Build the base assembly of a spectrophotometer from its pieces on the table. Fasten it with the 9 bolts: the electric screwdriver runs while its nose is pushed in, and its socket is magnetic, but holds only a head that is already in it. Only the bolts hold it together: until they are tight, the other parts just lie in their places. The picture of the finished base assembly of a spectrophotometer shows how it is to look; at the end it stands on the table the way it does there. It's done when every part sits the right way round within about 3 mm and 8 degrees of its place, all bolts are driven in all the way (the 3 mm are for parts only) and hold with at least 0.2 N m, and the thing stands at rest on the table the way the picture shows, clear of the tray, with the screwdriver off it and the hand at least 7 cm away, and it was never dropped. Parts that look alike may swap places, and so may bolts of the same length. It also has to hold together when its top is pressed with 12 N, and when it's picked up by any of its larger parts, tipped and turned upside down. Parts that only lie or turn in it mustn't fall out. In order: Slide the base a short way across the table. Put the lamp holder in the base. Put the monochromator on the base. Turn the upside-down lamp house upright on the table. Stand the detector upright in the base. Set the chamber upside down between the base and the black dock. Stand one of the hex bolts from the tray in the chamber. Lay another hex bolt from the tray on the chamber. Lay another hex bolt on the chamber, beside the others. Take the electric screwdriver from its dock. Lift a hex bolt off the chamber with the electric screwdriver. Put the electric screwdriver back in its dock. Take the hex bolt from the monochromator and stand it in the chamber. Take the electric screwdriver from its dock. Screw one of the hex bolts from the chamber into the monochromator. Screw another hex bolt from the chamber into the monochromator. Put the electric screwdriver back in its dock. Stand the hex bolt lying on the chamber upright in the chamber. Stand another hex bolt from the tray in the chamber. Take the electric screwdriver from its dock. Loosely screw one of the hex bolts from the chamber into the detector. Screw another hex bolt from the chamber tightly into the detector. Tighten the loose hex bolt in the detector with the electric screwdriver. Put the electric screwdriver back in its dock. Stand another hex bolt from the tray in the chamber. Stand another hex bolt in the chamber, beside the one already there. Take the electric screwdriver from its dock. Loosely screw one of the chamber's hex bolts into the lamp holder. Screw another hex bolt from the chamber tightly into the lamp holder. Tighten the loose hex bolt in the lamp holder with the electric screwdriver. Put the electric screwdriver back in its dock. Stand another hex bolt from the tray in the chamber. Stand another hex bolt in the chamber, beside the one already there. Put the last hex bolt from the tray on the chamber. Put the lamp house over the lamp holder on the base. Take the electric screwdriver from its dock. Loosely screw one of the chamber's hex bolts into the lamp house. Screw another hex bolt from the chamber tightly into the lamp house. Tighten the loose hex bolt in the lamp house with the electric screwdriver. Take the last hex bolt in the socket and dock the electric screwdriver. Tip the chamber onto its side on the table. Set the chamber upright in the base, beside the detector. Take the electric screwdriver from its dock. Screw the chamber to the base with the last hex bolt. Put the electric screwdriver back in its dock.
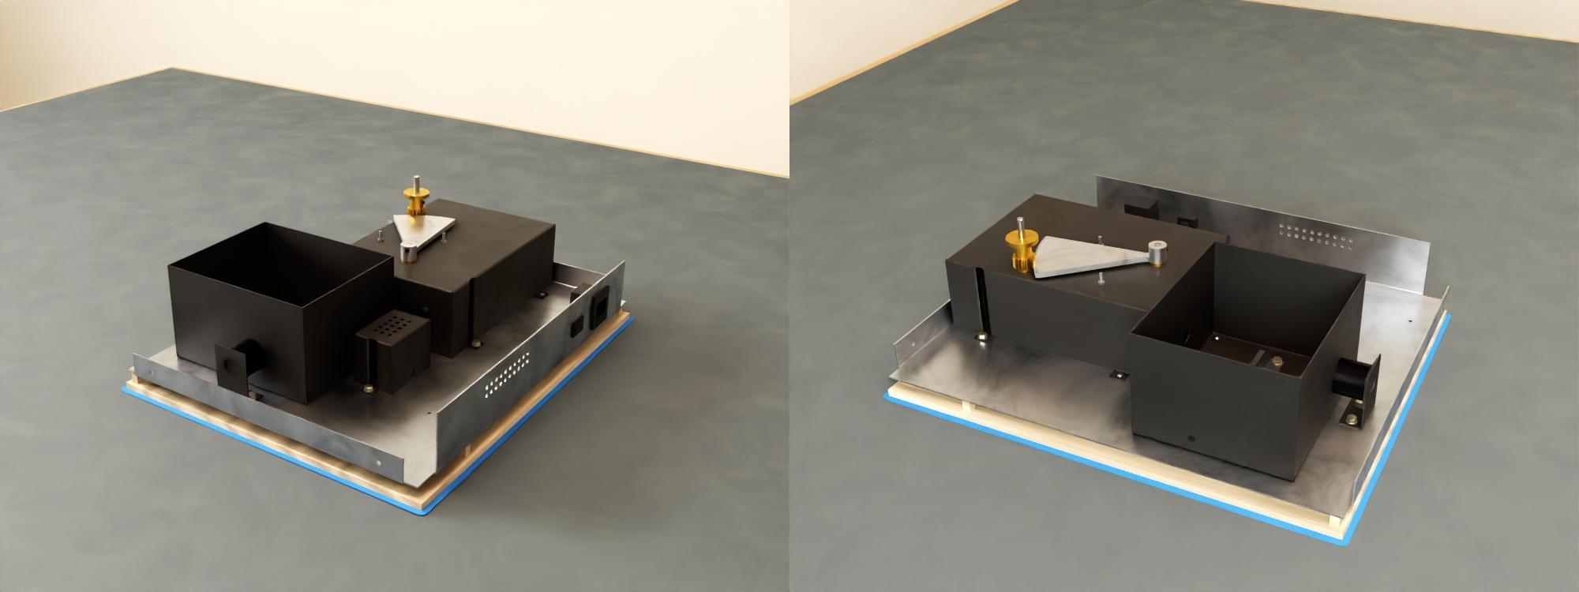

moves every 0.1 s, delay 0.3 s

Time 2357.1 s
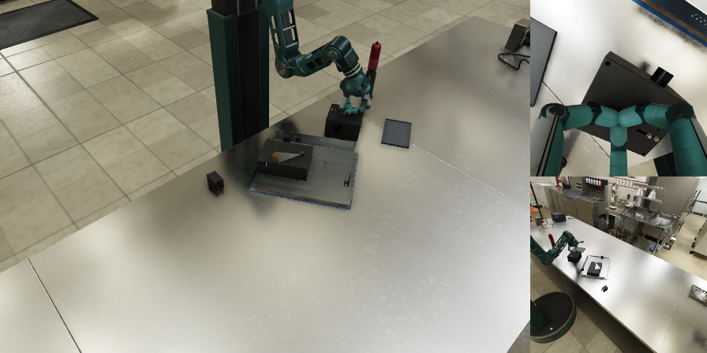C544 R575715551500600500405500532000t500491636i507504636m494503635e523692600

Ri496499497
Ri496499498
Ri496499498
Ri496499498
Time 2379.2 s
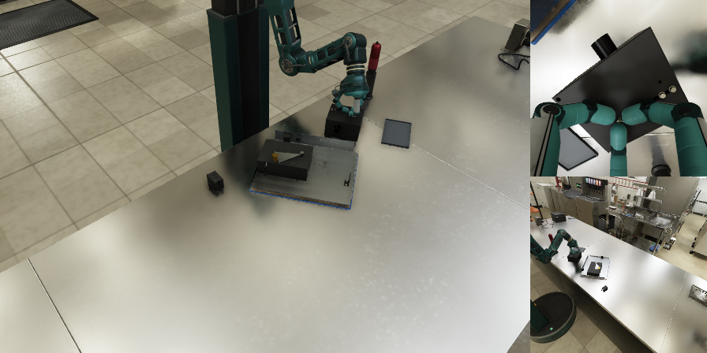C544 R575717554500600500488500599006t500488635i509505635m490506634e527692604

hold
Rt500507496i489494492m511494492
hold
Ri489494491m511494491
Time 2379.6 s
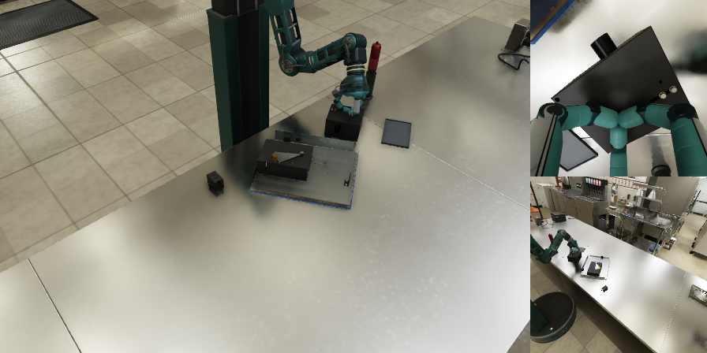C544 R575717554500600500488500599001t500491634i507504634m492505634e527692604

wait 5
Rt500506496
hold
Ri489494490
hold
Rm512494490
hold
Rt500506497m512494490
Ri488494490m512494490
Ri488494490m512494490
Ri488494490m512494490
Ri488494490m512494490
Ri488494490m512494490
Ri488494490m512494490
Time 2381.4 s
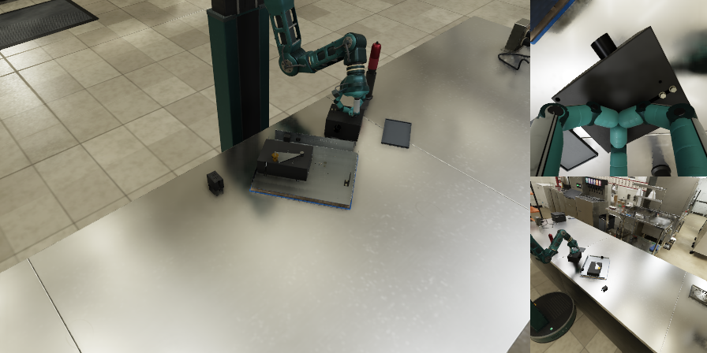C544 R575717554500600500488500599001t500491635i507504634m492505634e527692604

Ri488494490m512494490
Ri488494490m512494490
Ri488494490m512494490
Ri488494490m512494490
Ri488494490m512494490
Ri488494490m512494490
Ri488494490m512494490
Ri488494490m512494490
Ri488494490m512494490
Rt500505497i488494490m512494490
Ri488494489m512494489
Ri488494489m512494489
Ri488495489m512494489
Ri488495489m512494489
Ri488495489m512494489
Ri488495489m512494489
Ri488495489m512494489
Ri488495489m513494489
Ri488495489m513494489
Ri488495489m513494489
Ri488495489m513494489
Ri487495489m513494489
R500496500i487495489m513494489
R500491500500501500500i487495489m513494489
R500484500501503498500i487495489m513494489
R499479500502505496500i487495489m513494489
R499483499504512491500t500505498i487495489m513495489
R499491499507521485500i487495489m513495489
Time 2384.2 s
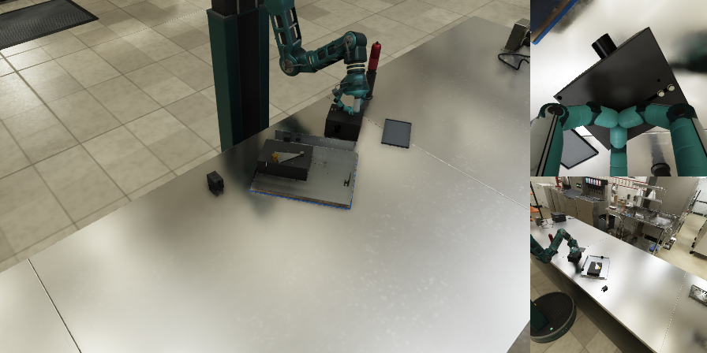C544 R575714554500600500489500599001t500491635i507504634m492505634e529692603

R497495499509526481500i487495489m513495489
R497496499510527480500i487495489m513495489
R498496499510527480500i487495489m513495489
R498497500509527481500i487495489m513495489
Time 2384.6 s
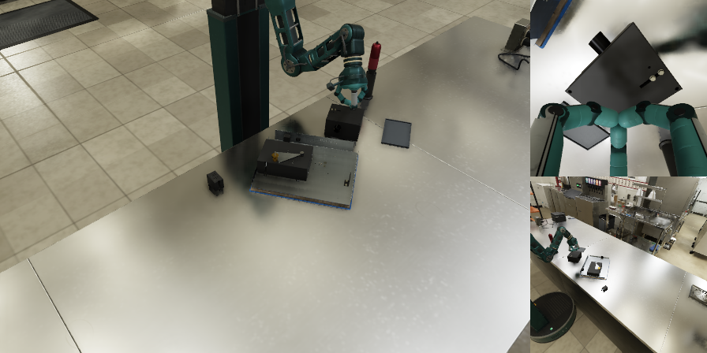C544 R576708554518598505511493599001t500492635i507504634m492505634e527692601

R499496500509527481500i487495489m513495489
R499496500510527481500i487495489m513495489
R498496500511527481500i487495489m513495489
R498495500511527481500i487495489m513495489
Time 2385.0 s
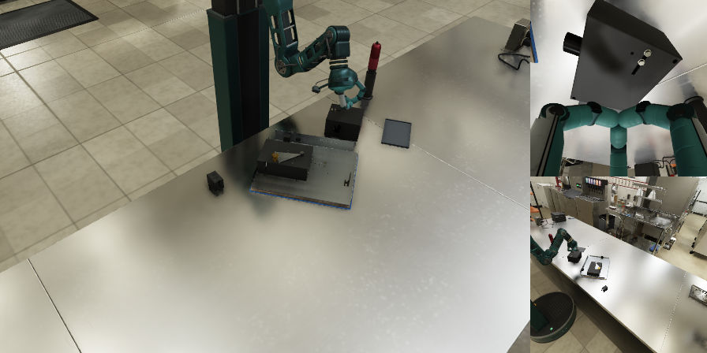C544 R575706553549587504544472585001t500492635i507504634m492505634e520694604

R499495501511527482500i487495489m513495489
R499495501512527482500t500504498i487495489m513495489
R499495501512528483500i487495489m513495489
R499494500513528483500i487495489m513495489
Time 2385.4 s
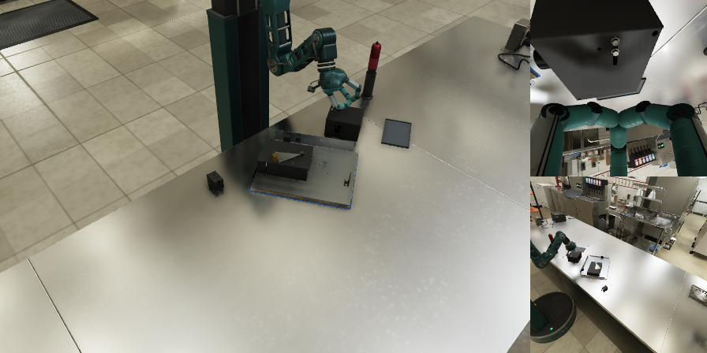C544 R575703553571570491561445557001t500492635i507504634m492505634e514695611

R500495501514527484500i487496489m513495489
R500495501515527484500i487496489m513495489
R500496501515528485500i490494492m513495489
R499497501516528486500m513495489
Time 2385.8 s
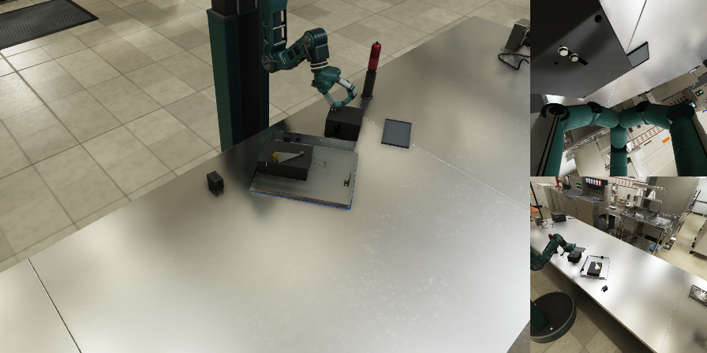C544 R575701553579553470560422519001t500492635i507504634m492505634e509695617

R499498501517527486500m513495489
R499500501518527486500m513495488
R499501501518527487500m513495488
R499503501518526488500m513495488
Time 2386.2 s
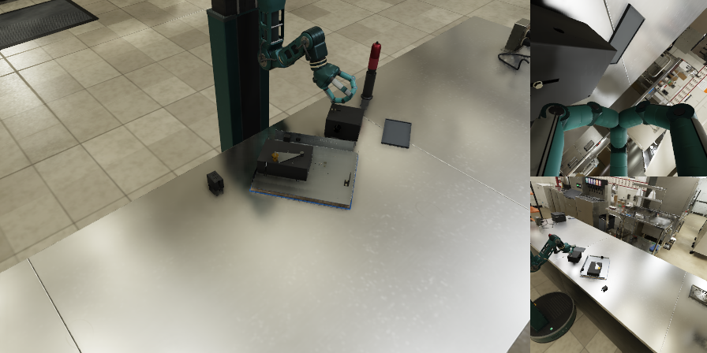C544 R575699553574545449540411478000t500492635i507504634m492504634e506695621

R498504501519526488500m513495488
R498504502520527488500m513495488
R498504502519527488500m513495488
R498504502519526489500m513495488
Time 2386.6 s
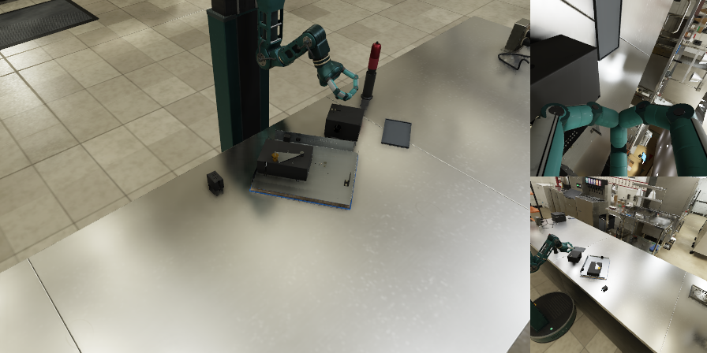C544 R574700553559547435507416446000t500492635i507504634m492504634e505695621

R497504502520526489500m513495488
R497504501520527489500i491495493m513496488
R497504501520527489500m513496488
R497503502520526489500m512496488
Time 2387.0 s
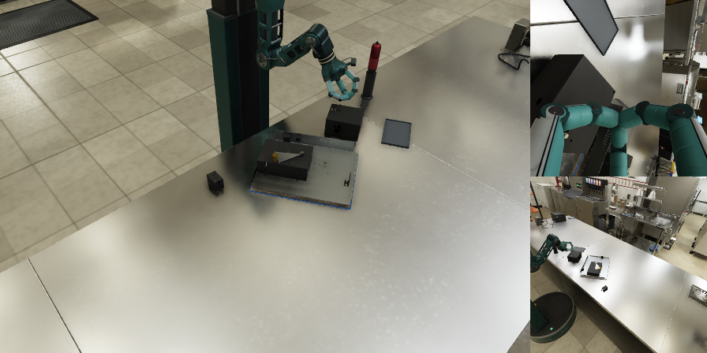C544 R573702554541558429468437429000t500492635i506504634m493504634e506695620

R497503502520526490500m512496488
R497504501521526490500m512496488
R497504501521527490500t500506498i490495494m513495488
R496504501521526490500t500504499i491496495m512496489
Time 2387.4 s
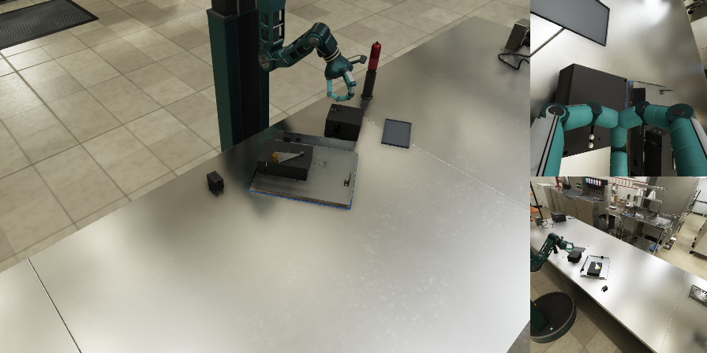C544 R571704555525573436432466435000t500492635i506504634m494504634e509695618

R496505501521526490500t500503500i492496495m511497491
R496506500521526490500t500501501i494497496m509498492
R496506500521526490500t500500501i497498498m506499495
R496507500521525490500i498499499m504499497
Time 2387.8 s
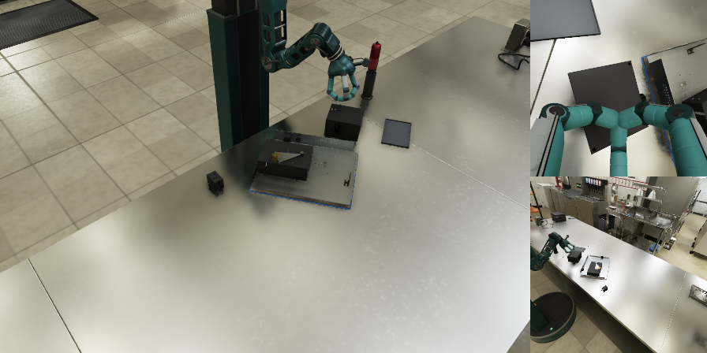C544 R570706556515587453408495461000t500492635i506503634m494504634e511695615

R496509500520525490500m504499497
R497510501518524491500m504499496
R497509501515519492500m504499496
R497507501511514494500m504499496
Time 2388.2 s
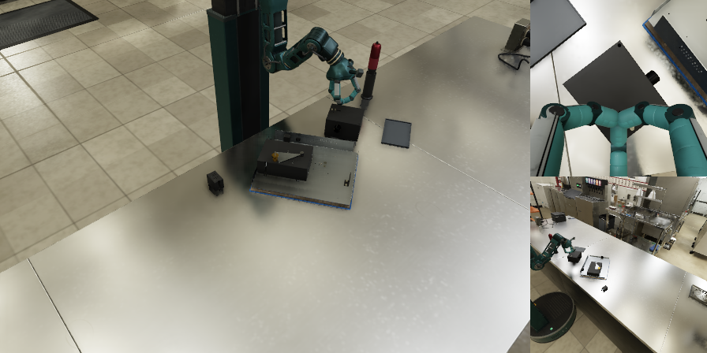C544 R568709557516596477401517501000t500491636i506504635m494504635e511695614

R498505501506508497500m504499496
R500502500502503499500m504499496
Rm504499496
Rm504499496
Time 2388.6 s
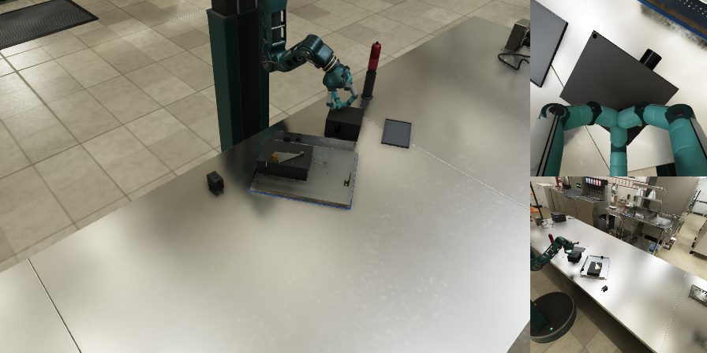C544 R567713557523597492408524530000t500491636i506504635m493504635e509695616

Rm504499496
Rm504499496
Rm505498496
Rm504499496
Rm505498496
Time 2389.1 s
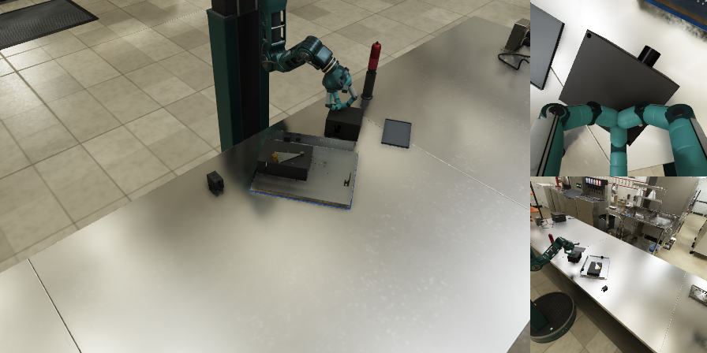C544 R567713557523597492408524531000t500491636i506504635m493504635e509695616

Rt500501499m506498495
Rt500503499i496498498m507497494
Rm508497494
Ri495497497
Ri497498499m505498496
Rt500502499m505498496
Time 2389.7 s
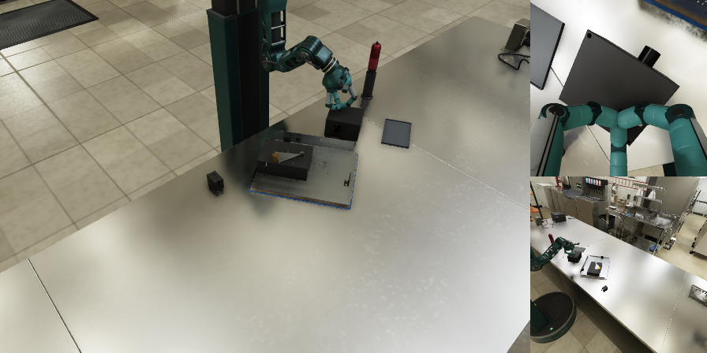C544 R567713557523597492408524531000t500492636i506504635m493504635e509695616

Ri498499499m505498496
Rm505498496
R503498497501500503500m505498496
R508495494503500506500
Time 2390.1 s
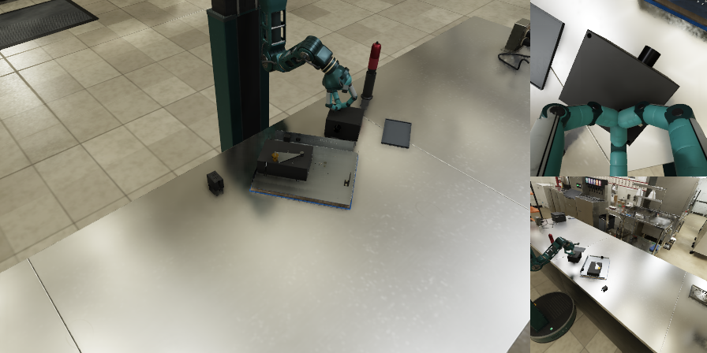C544 R567713557523597492408524531000t500492636i506504635m493504635e509695616

R514495490504500510500
R518497488504500513500
R517501489504500513500
R513504492503500510500
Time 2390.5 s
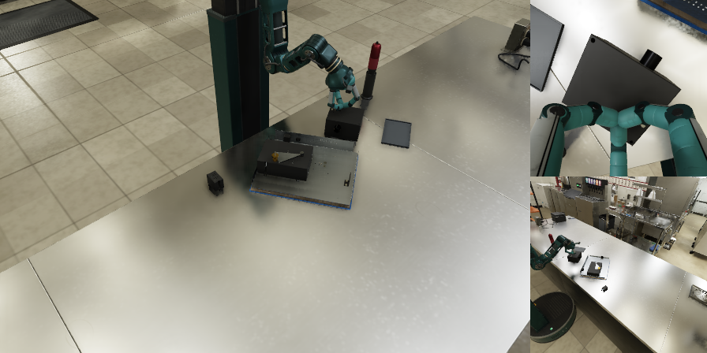C544 R570712555515599496407515532000t500492636i506504635m493504635e515695608

R507504496501500505500
Ri497499499m505498495
hold
R500500500500500500500
